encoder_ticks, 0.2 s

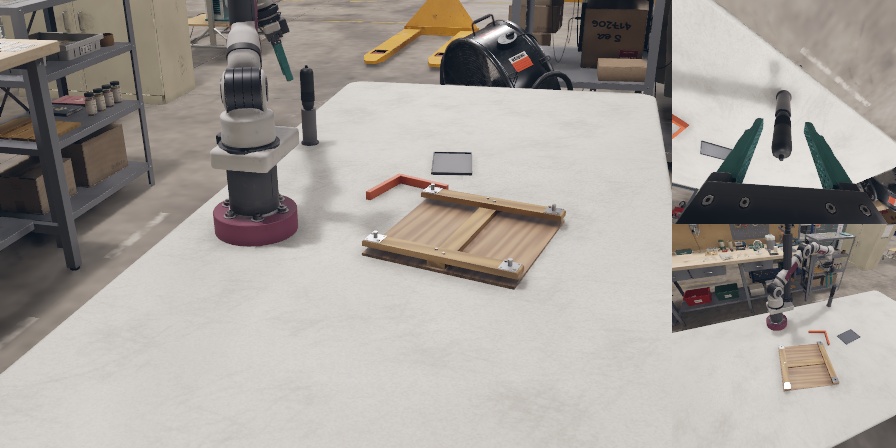R joints -110 47 59 -42 86 60, -123 518 954, 24 14 -96, -50 87 1, 60. Camera 624 -1317 1419, -30 86 -41, 95 31 -4
791,2580,2717,1572,3024,2736,60

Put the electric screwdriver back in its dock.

787,2571,2679,1553,3085,2703,60
